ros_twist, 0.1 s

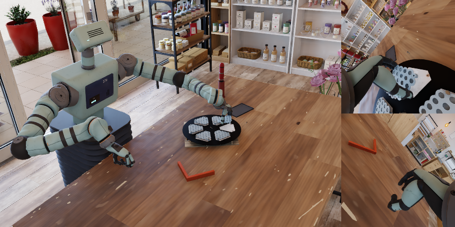R 504 -260 147, 0 0 -100, 98 18 0, 18, tips 14 18 91, 14 60 92, 5 36 62. L 616 391 77, -1 1 -100, 2 -100 -1, 67, tips 12 2 105, 18 -76 105, 4 -79 105. Base. Camera 1382 -1031 1007, -55 69 -48, 80 59 -7

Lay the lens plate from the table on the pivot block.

right_twist: {linear: {x: 0.000, y: 0.000, z: 0.000}, angular: {x: 0.00, y: 0.00, z: 0.00}}
right_gripper: {position: 0.018}
right_thumb: {thumb_x: 0.000, thumb_y: 0.000, thumb_z: 0.000}
right_index: {index_x: 0.000, index_y: 0.000, index_z: 0.000}
right_middle: {middle_x: 0.000, middle_y: 0.000, middle_z: 0.000}
left_twist: {linear: {x: 0.043, y: 0.004, z: -0.018}, angular: {x: -0.02, y: -0.07, z: 0.15}}
left_gripper: {position: 0.052}
left_thumb: {thumb_x: 0.000, thumb_y: 0.000, thumb_z: 0.000}
left_index: {index_x: 0.000, index_y: 0.000, index_z: 0.000}
left_middle: {middle_x: 0.000, middle_y: 0.000, middle_z: 0.000}
cmd_vel: {linear: {x: 0.000, y: 0.000}, angular: {z: 0.00}}
